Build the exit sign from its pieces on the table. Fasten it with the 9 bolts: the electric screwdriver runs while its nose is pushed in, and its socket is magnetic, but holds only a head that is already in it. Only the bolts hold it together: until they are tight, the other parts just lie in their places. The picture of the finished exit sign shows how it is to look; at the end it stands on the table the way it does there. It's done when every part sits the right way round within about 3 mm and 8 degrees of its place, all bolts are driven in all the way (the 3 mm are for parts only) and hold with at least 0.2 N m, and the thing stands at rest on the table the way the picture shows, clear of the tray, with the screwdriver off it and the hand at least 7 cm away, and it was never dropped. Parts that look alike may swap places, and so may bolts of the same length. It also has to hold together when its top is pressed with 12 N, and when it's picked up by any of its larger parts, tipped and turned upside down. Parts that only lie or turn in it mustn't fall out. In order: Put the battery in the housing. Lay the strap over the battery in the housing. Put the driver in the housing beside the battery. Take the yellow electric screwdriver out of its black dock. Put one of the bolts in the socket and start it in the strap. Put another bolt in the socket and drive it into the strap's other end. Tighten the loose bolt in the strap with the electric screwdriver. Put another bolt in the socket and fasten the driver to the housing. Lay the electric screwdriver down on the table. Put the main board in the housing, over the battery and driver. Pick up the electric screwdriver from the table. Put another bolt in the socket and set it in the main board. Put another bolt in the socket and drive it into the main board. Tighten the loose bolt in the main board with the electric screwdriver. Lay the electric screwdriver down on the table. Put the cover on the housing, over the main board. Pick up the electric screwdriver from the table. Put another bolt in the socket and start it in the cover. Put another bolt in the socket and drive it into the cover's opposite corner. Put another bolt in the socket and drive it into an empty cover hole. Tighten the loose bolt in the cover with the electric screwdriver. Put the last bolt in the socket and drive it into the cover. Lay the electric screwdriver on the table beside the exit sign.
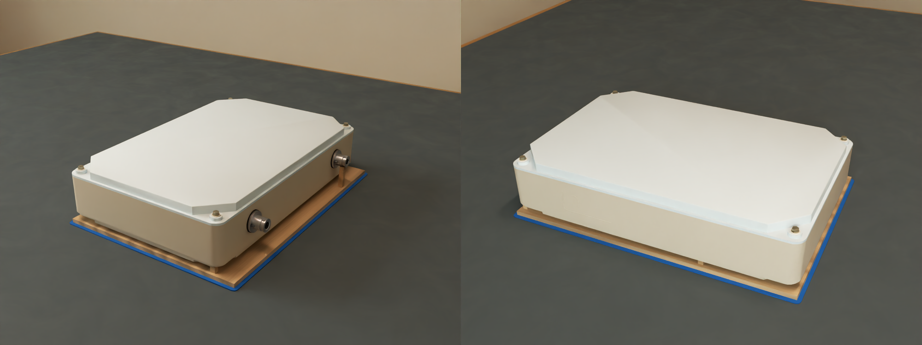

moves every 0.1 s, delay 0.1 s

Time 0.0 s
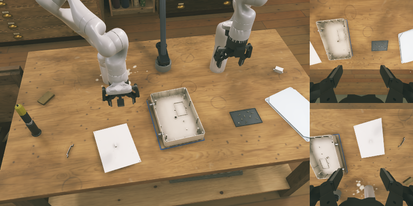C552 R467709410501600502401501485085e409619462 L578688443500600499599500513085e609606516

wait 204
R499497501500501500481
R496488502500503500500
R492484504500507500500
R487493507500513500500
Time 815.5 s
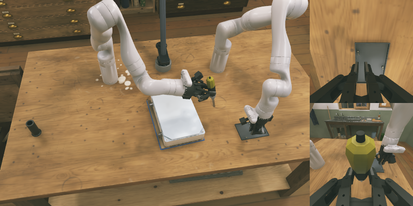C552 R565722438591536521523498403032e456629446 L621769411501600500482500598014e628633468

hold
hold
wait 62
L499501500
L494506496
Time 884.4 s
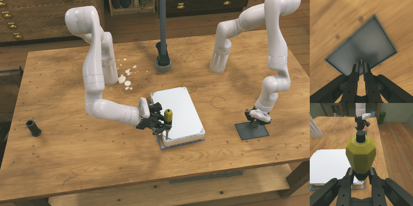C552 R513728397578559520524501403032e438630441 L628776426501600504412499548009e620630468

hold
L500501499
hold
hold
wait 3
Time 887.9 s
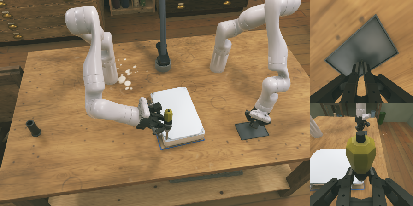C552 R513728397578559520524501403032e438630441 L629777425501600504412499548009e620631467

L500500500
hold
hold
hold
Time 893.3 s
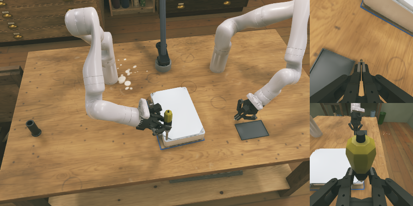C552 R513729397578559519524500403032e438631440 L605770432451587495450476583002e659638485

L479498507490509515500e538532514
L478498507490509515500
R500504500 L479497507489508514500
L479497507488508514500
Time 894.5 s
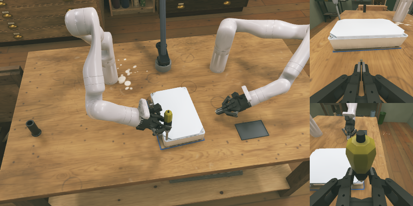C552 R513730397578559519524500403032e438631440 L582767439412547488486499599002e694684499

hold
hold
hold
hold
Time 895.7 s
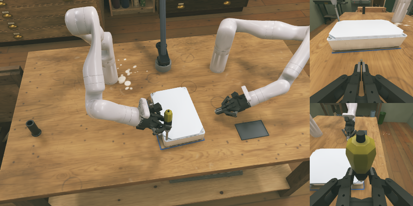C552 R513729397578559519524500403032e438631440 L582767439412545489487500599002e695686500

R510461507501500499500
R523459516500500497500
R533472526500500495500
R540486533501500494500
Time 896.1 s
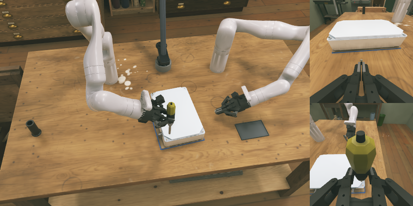C552 R517718400579558519524500403032e439625447 L582767439412545489487500599002e695686500

R543493535501500494500
R543498535501500494500
R543499534501500494500
R542498535500500494500
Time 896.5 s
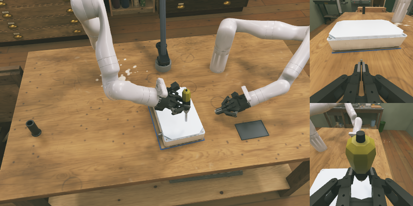C552 R535715415584550520524500403032e443622452 L581767439412545489487500599002e695686500

R542497537500500494500
R542502536501500494500
R541508532501500494500
R534519525501500495500
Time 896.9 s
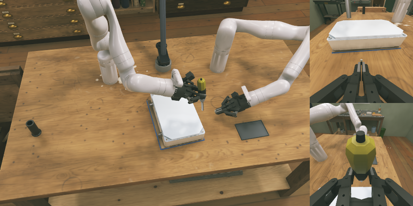C552 R554715430588543521524499403032e449622453 L582767439412545489487500599002e695686500

R526525519500500495500
R516525511
R510519506500500498500
R505512501500501499500
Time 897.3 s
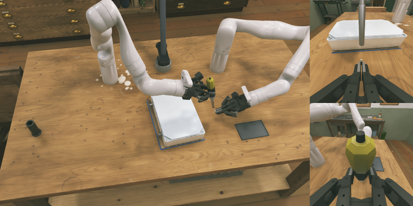C552 R565724438590537522524498403032e456630444 L581767439412545489487500599002e695686500

R502510500
R502505500
R501502500
R501500500
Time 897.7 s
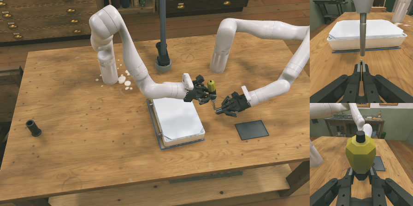C552 R567729438591537521523498403032e458633441 L582767439412545489487500599002e695686500

L500499500
R500499500
hold
hold
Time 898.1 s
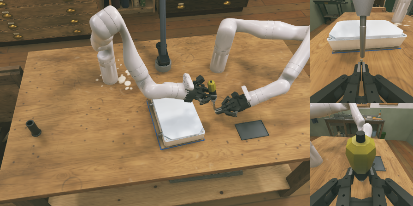C552 R567729439591537521523498403032e458634441 L582767439412545489487500599002e695686500

hold
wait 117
R500500500
R501501499
R502502499
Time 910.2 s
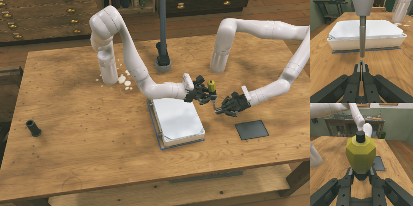C552 R567729438591537521523498403032e458634441 L582767439412545489487500599002e695686500

R502502499
hold
hold
hold
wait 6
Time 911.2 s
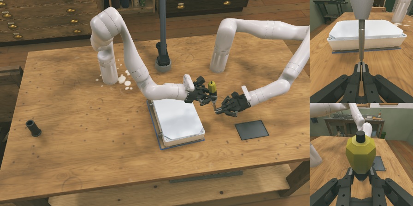C552 R568730438591537521523498403032e459635440 L582767439412545489487500599002e695686500

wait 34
R500501500
R501505500
R502506500
R502503500
hold
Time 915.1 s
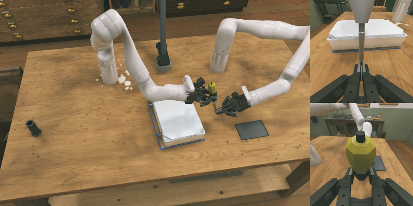C552 R568732438591537521523498403032e459636439 L582767439412546488487500599002e695686500

R498501500
hold
R501501499
hold
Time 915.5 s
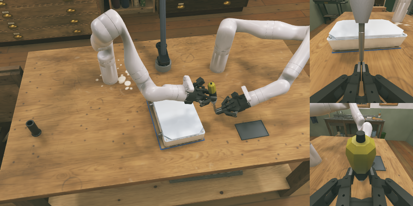C552 R568732438591536521523498403032e459636439 L582767439412546489487500599002e694686500

R500501499
hold
R501501498
hold
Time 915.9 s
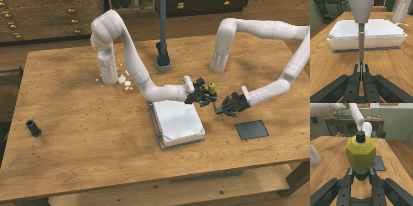C552 R568732438591536521524498403032e459636439 L582767439412546488487500599002e694686500

R500501499
hold
R500501498
hold
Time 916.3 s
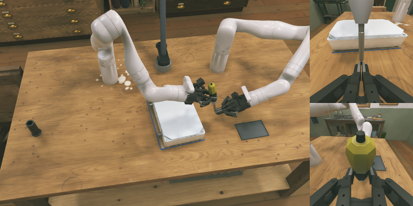C552 R568733437590537521523499403032e459636439 L581767439412545489487500599000e694686500

hold
L501501499
R500499500 L500500500
hold
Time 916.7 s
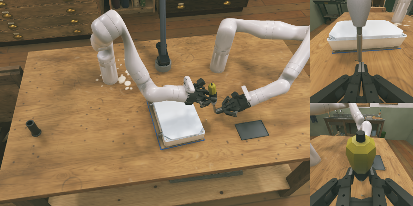C552 R568732437591537521523498403032e460636439 L582767439412545489487500599000e695686500

hold
hold
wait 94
R499493500 L505496501
R498483500 L511490502500500499528
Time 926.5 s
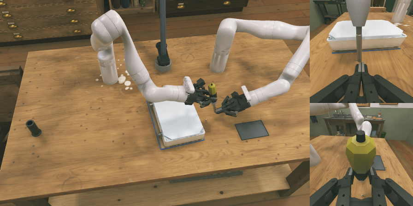C552 R568732437591537521523498403032e460636439 L581767439412545489487500599000e695686500

R491470503500499502500 L511490500501500493500
R483462508500497503500 L503494499502501487500
R472464512499496504500 L495498498502502482500
R463474515499495504500 L492500498502502480500
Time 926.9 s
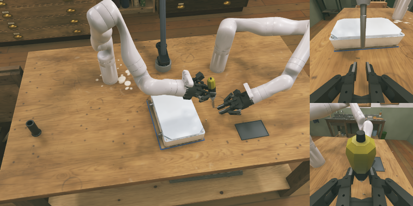C552 R564721439589539522525498403032e455628447 L585764439416554490487500599029e691674500

R457485517499495504500 L489501498503502480500
R455494519499495504500 L490502498503501480500
R453500520499495504500 L489502497502502480500
R451501520499495504500 L489502497502502481500
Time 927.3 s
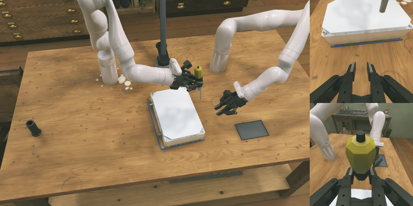C552 R547714446585545527531498405032e445617460 L581764438435575494490499599028e670649487

R450501521500495505500 L489502497501502480500
R450502521500495505500 L491502497501501480500
R452503520499495504500 L490501497501501481500
R455501519499495504500 L491501497501501481500
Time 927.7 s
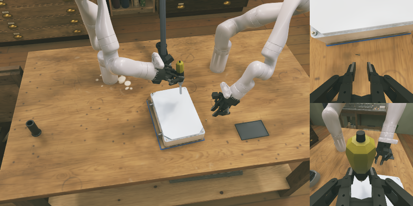C552 R526714455580551532537499407032e438612470 L576766437458591497492499600028e641630479

R457502517499495504500 L490500497501502481500
R457506516499495504500 L491500498501502481500
R460512515500495504500 L492502498501502482500
R467517513500495503500 L492504498501501484500
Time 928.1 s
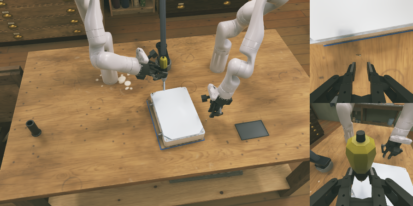C552 R508715462575556535543499410032e433608479 L573766436483599500494499600028e611622476

R477519509499496503500 L494505498501501488500
R486517505 L497506499500501493500
R491513502 L500507500500500496500
R495509501 L500505501
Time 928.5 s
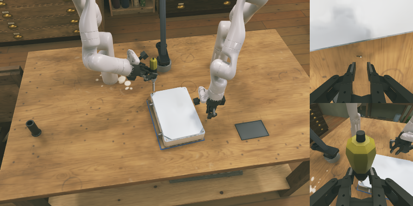C552 R497723466571559538548500412032e431609477 L570768435500600501495499600028e595622474

R499505501 L500503500
R500503500
hold
hold
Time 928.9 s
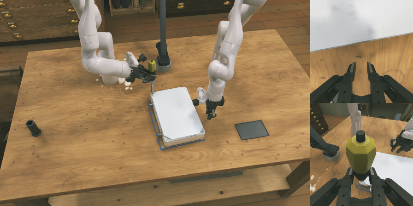C552 R496726467571559539548500412032e431610474 L570769435501600501495499600028e593623473

hold
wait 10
R501501500
R502504501
R502505502
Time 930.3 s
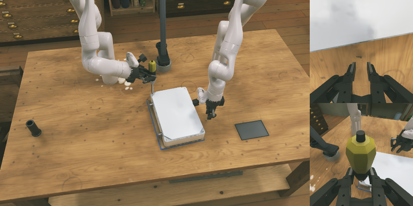C552 R497726467571559539548500412032e431610473 L570769435501600501495499600028e593623473

R501503501
R500502500
R500502501
R500503501
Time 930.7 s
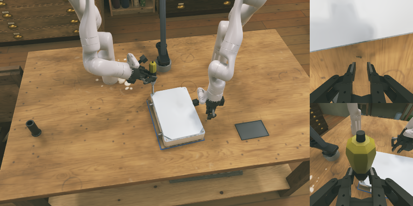C552 R497728467571559539548500412032e431611471 L570769435501600501495499600028e593623473

R499503501
hold
R499502500
R499502500501499501500
